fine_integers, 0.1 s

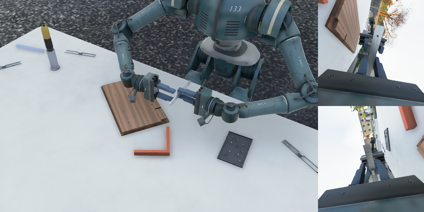R 459 -23 883, -1 100 2, 0 2 -100, 34. L 429 1 883, 1 -100 -1, 0 -1 100, 18. Base. Camera 1269 422 1692, -62 -38 -68, -53 85 1
45856,-2267,88290,-15494,-89,69,3373,42862,108,88278,15764,20,80,1848,0,0,0

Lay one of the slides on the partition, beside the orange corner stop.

45867,-1526,88288,-15518,-66,63,3320,42866,111,88281,15760,24,78,1462,6,-6,-1
